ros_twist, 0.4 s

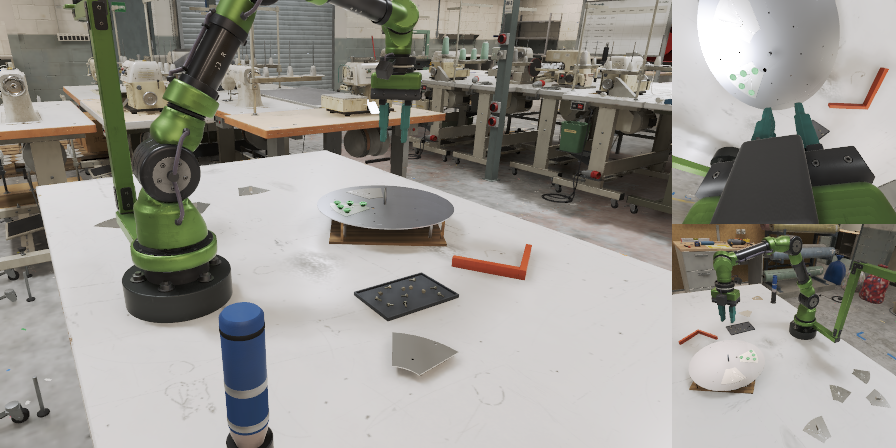R 463 30 221, 0 0 -100, 72 -70 0, 30. Camera -172 -743 401, 51 79 -35, 84 -54 1

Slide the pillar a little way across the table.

twist: {linear: {x: 0.037, y: 0.051, z: -0.095}, angular: {x: -0.01, y: 0.01, z: 0.71}}
gripper: {position: 0.030}
